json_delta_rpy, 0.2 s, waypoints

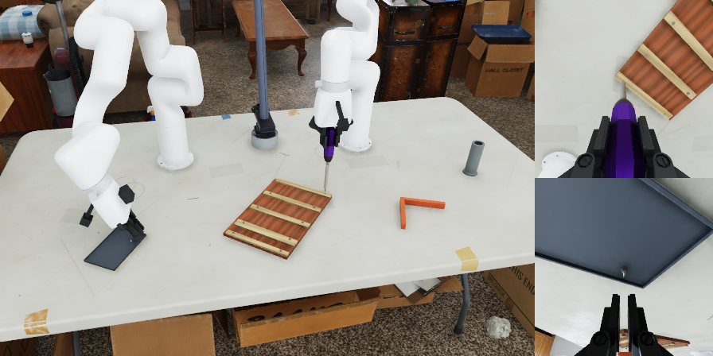R 472 -443 55, 3 42 -91, -100 7 0, 8. L 368 124 213, 5 -1 -100, 1 -100 1, 27. Camera 1471 -266 861, -81 15 -56, 18 98 0

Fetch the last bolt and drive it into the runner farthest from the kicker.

{"right": {"position": {"x": 0.1, "y": -0.2, "z": 0.8}, "grip": 0.10}, "left": {"position": {"x": -0.2, "y": 0.0, "z": -2.5}, "grip": 0.02}}
